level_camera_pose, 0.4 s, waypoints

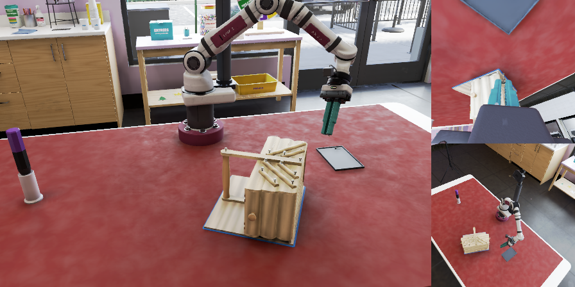R 318 436 945, -28 80 -53, 68 -22 -70, 6. Camera 570, -1 45 90, 100 2 0
R580609486472580447568478430006

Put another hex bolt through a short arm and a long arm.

R566600468456548424580484443000
